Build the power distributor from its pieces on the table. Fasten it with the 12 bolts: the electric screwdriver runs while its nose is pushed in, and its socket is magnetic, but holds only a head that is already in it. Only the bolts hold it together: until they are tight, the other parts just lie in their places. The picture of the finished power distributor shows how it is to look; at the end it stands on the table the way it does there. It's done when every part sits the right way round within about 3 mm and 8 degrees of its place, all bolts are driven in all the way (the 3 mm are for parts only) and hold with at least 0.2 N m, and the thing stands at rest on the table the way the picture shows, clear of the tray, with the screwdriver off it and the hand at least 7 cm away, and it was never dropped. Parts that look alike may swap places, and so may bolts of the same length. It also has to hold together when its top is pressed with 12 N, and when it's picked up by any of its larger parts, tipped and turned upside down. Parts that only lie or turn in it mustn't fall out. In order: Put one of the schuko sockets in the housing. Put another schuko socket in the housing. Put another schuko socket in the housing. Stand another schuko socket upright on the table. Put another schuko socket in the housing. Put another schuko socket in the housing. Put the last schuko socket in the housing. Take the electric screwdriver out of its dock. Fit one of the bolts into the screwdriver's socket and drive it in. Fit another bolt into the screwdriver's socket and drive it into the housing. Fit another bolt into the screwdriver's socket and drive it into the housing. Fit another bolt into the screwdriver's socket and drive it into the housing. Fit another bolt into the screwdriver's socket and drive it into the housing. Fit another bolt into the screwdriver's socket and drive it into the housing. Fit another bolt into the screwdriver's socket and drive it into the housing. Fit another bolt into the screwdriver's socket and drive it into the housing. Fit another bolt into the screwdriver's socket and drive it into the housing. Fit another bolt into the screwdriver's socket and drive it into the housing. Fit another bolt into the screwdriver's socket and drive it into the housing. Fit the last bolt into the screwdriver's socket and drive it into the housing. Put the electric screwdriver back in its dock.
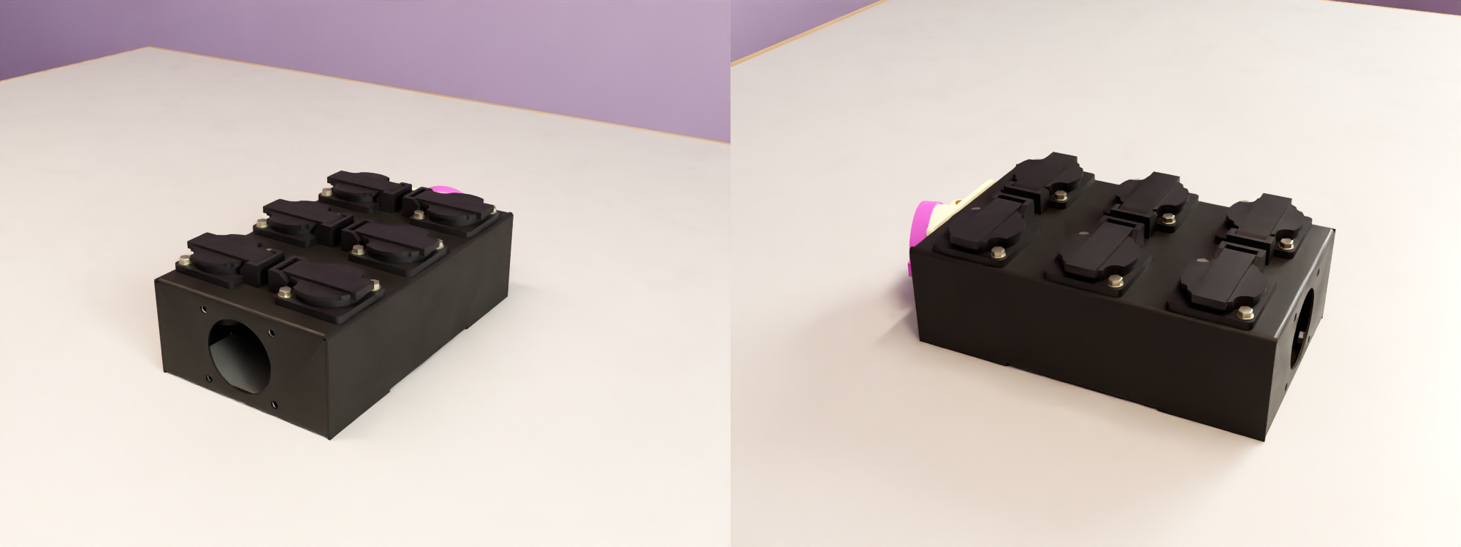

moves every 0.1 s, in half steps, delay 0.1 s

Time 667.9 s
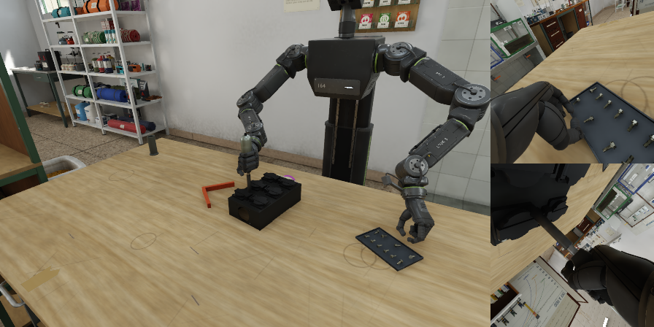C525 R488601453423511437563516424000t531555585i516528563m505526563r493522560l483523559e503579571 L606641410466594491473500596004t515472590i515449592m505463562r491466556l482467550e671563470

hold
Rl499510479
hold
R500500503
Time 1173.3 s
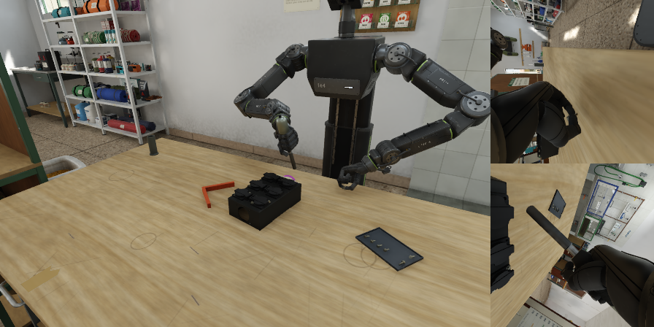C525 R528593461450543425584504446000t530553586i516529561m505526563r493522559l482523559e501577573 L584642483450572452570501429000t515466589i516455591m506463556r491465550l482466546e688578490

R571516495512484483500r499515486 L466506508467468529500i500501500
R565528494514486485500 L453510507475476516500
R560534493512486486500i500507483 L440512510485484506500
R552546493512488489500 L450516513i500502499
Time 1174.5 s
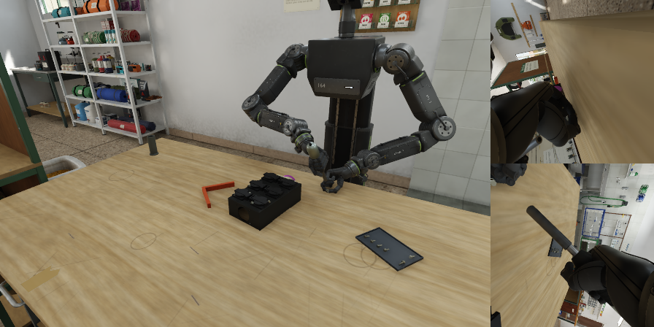C525 R554616460473562426593496462000t530553586i517529561m505526563r493522560l482523559e510583565 L572646485451554432581501442000t514465590i516455591m506463556r491465550l482466546e681598515

R521532522 Lt501498499
R520528520
R516524518l500512478
R511518514
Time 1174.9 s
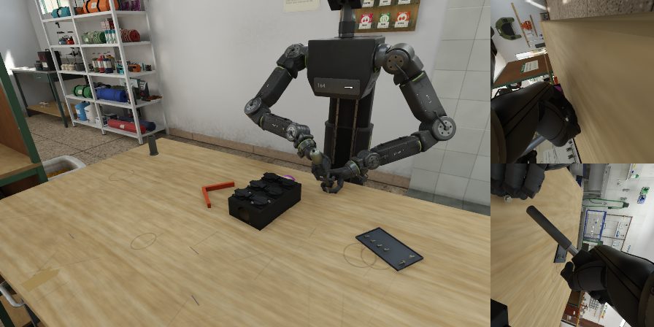C525 R557621463473562426593496463000t530553586i517529561m504526563r493522560l482523559e513587568 L573646485451554432581501442000t514465590i516455591m506463556r491465550l482466546e681598515

hold
R504502505
Rm500512483
hold
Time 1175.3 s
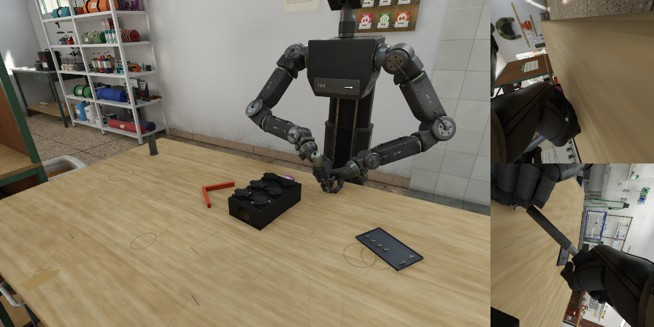C525 R558623464473562426593496463000t530553586i517529561m504526563r493522560l483523559e514588569 L573646485451554432581501442000t514465590i516455591m506463556r491465550l482466546e681598515

hold
R500496503i499507483l499512478 Li500501500
Rr497515485
Rm501512484
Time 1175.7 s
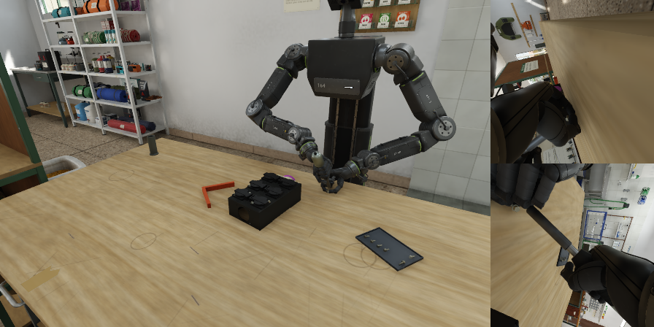C525 R558623464473562426593496463000t530553586i516529561m504526563r493522560l483523559e514588569 L573646485451554432581501442000t515465590i516455591m506463556r491465550l482466546e681598515

hold
Rl498511478
Rr498515485
Rt498503498
hold
Rt498504498r499515485
Rt498502499
Rt499502499m500512483
hold
hold
Rl500512478
hold
hold
hold
Rm499512484
hold
Ri500507483
hold
hold
hold
hold
Rm500512484
Rr498515485l499511478
hold
hold
Rm501512484
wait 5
Lt501497499i501503499
Rl498511478 Lt501497498
Rm500512483
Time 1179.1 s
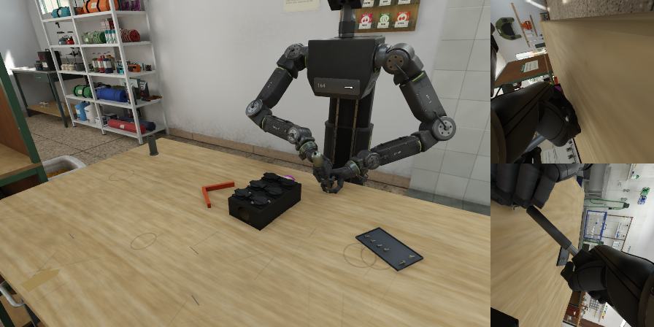C525 R558623464473562426593496463000t530553586i517529561m505526563r493522560l482523559e514588569 L572646485451554432581501442000t515465590i516455591m506463556r491465550l482466546e681598515

hold
hold
Rl499512478
Rm499512484
hold
Rl499512478
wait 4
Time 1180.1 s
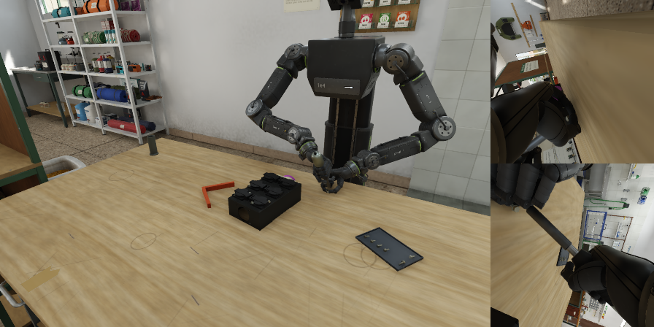C525 R558623464473562426593496463000t530553586i516529561m505526563r493522560l483523559e514588569 L572646485451554432581501442000t515465589i516455591m506463556r491465550l482466546e681598515

Ri499507483
Rm500512484l500512478
hold
hold
Rm501512483
hold
hold
hold
hold
Rl499512478
hold
hold
Rm500512484
Rl498511478
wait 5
Rt498503499
Rm499512483
hold
Rt499502499
Rl500512478
hold
Ri500507483
hold
Rm500512484
hold
hold
Rm501512484
hold
hold
hold
Rr497515486
Rl499512478
hold
hold
Rm500512483
Rr499514484
Rl498511478
hold
Rm499512484
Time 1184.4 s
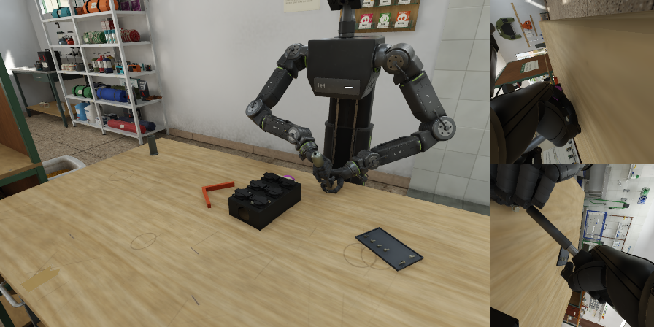C525 R558623464473562426593496463000t530553587i516529561m504526563r493523560l482523559e514588569 L572646485451554432581501442000t515465589i516455591m506463556r491465550l482466546e681598515

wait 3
Rl499512478
hold
Rr498514483
Rm500512484
Rl499512478
Rr499514483 Lt502496499
hold
hold
Rm501512484
Lt501497498
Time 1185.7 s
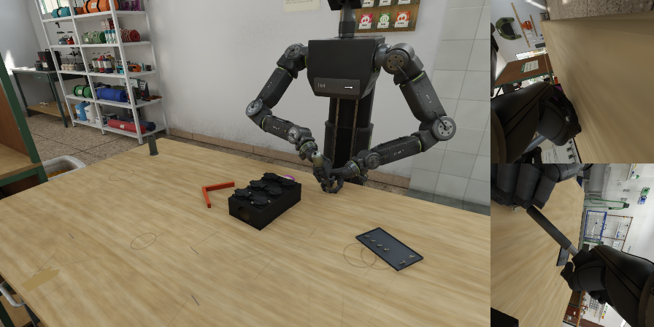C525 R558623464473562426593496463000t530553587i516529561m505526563r493523560l482523559e514588569 L573646485451554432581501442000t515465590i516455591m506463556r491465550l482466546e681598515

hold
Rl500512478
hold
hold
Rm500512484
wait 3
Rm499512484
Ri499508484l499512478
hold
hold
Rr498514482 Li500503499
hold
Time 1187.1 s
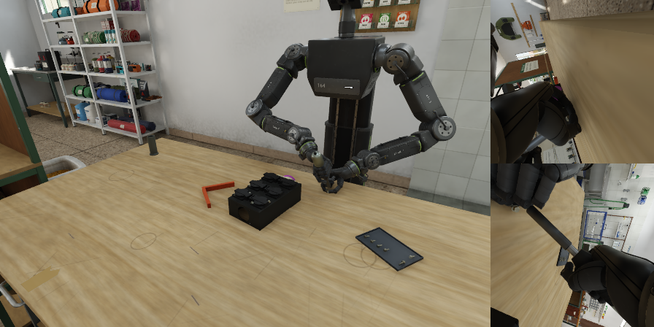C525 R558623464473562426593496463000t530553587i516529561m504526563r493523560l483523559e514588569 L572646485451554432581501442000t515465590i516455591m506463556r491465550l482466546e681598515

Rt498503498l498511478
hold
Rt498504498m500512484
Rr498515484
Rt498504498 Lt501496498
hold
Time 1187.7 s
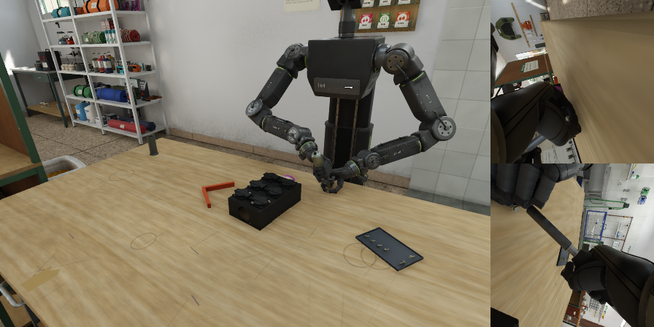C525 R558623464473562426593496463000t530554586i516529561m504526563r493522559l482523559e514588569 L573646485451554432581501442000t515465590i516456591m506463556r491465550l482466546e681598515

hold
Rt499503498m501512484
Rt499502499r498515485
hold
hold
Rl500512478
hold
Rt498503498
Rr499515485
Ri500507483m500512484
hold
Rt499502499
hold
Rr498515485
Rt499502499
hold
hold
Rm499512484l499512478
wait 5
Rl498511478 Li500502499
R500496507495500504500m500512484
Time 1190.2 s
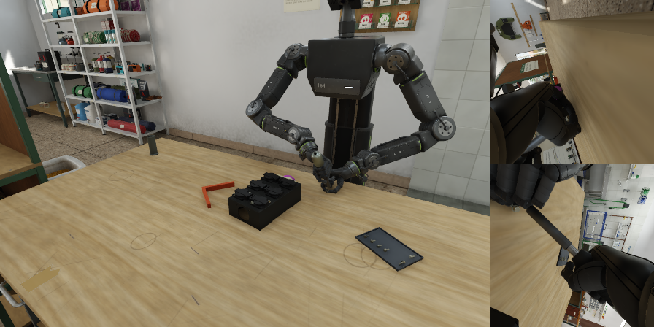C525 R558623464473562426593496463000t530553586i516529561m504526563r493522560l482523559e514588569 L573646485451554432581501442000t515465590i516456591m506463556r491465550l482466546e681598515

R500494510489502506500
R499492516483504508500r498515485
R499492516482504509500 Lt500497498i501504498
R499494516484504509500 Lt500496498m500500499r500500499l500500499
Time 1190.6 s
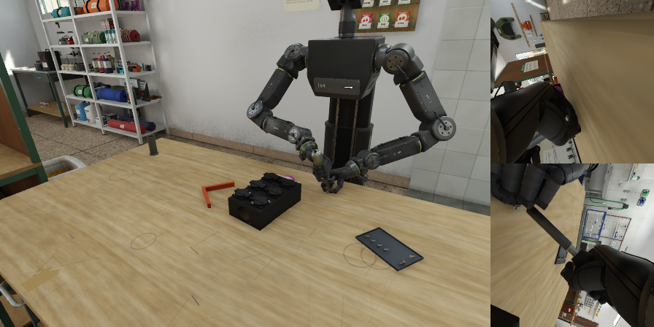C525 R558622466469554422592496461000t530553586i516529561m504526563r493522560l482523559e515592573 L573646485451554432581501442000t515465590i516456591m506463556r491465550l482466546e681598515

R498494514486502508500 Li501505497r500500498
R498496511488502507500m501512484 Lt501495497i501506497m500500498l500499498
R500496510491502504500l499512478 Lr500499498
L500498503m500499498
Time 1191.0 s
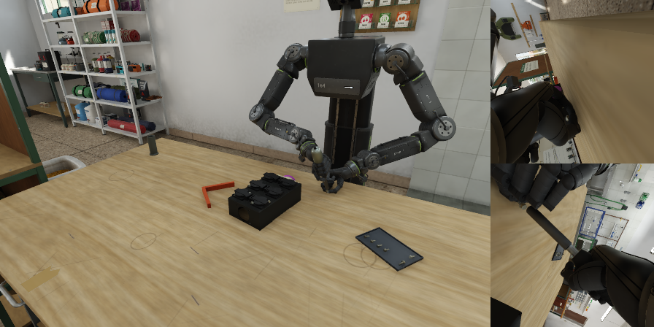C525 R558621467467548419592497461000t530553586i516529561m505526563r493522560l482523559e518595577 L572646485451554432581501442000t515465590i516456591m506463555r491465548l482465544e681598515

R501500504l500512478
Ll500500499
R502500503 Lm500500499r500500499
R502500503
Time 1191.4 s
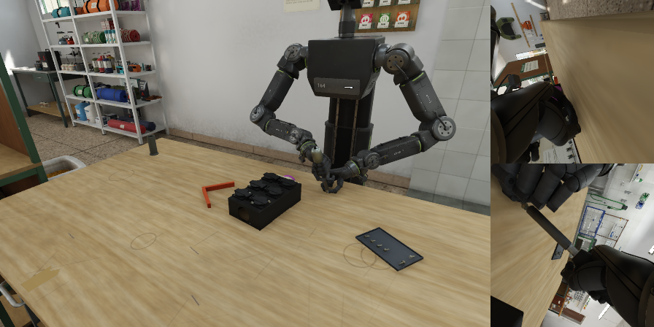C525 R558622467466547418592497460000t530553586i516529561m505526563r493522560l483523559e518596578 L572646485451554432581501442000t515465590i516456592m506462553r491464547l481465543e681598515

Rm500512484
hold
Lt501494497
Rr498515486
hold
Rm499512484l499512478
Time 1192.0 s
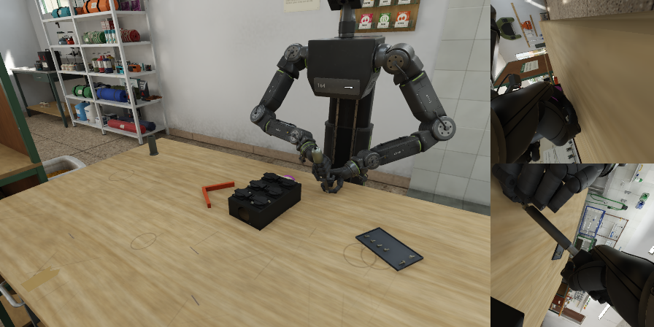C525 R558622467466547418592497460000t530553586i516529561m504526563r493523561l483523559e519596578 L572646485451554432581501442000t515465590i516456592m506462553r491464547l481465543e681598515

hold
hold
Rr498514484
hold
hold
hold
hold
Rm500512484
Rl498511479
Rr499514483
hold
hold
Rm501512484
hold
hold
Rr498514483
Rl499512478
hold
Rm500512484
Rl499512478
hold
hold
hold
Rm499512484l500512478
hold
hold
hold
hold
hold
Rr499514482l499512478
Rm500512484
hold
hold
hold
Rr498515484
hold
hold
Ri499508484l498511479
Rm501512484
hold
Rr498515485
hold
hold
Rt498503499
hold
Rm500512484
hold
Rt499502499l500512478
hold
hold
Ri500507483
Rr498515485
Rm499512484
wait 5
Rl499512478
Rm500512483
hold
hold
hold
hold
Rm501512484
hold
hold
Rl498511479
hold
hold
hold
R501498504r498515486
Rm500512484
R501500504
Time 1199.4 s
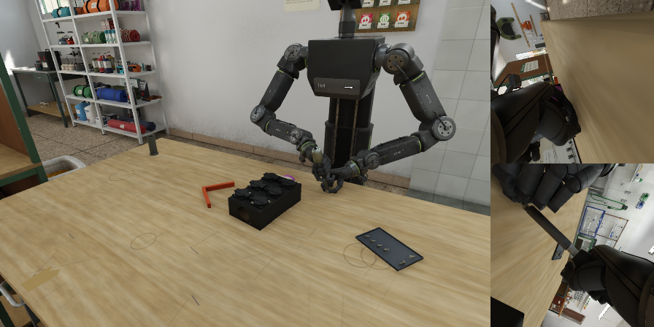C525 R558622467466547418592497460000t530553587i516529561m505526563r493522560l482523559e519596578 L572646485451554432581501442000t515465590i516456592m506462553r491464547l481465543e681598515

R501500504
R501500504r498514484
R501500504m499512483
R502500503l499512478
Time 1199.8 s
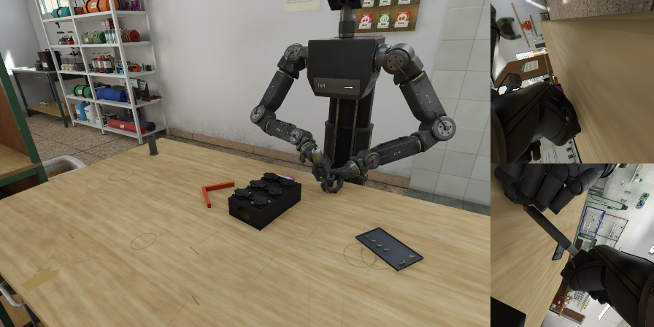C525 R558623468466547418592497460000t530553587i516529561m505526563r492523561l482523559e519596578 L572646485451554432581501442000t515465590i516456592m506462553r491464547l481465543e681598515

R501502502
Rr499514484l500512478
R502504503
R502504503
